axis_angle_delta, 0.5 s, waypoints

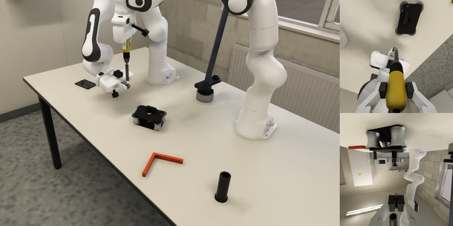R 422 -168 141, -26 94 -21, -97 -26 0, 5. L 422 -156 362, 0 1 -100, 82 57 1, 31. Camera 1165 944 818, -58 -62 -53, -74 67 4

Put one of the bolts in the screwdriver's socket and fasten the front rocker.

right position: 0.0 0.0 0.0; gripper: 0.0
left position: -0.1 -0.1 -0.1; rotation: -0.28 -0.04 -0.96 0.6; gripper: 0.0
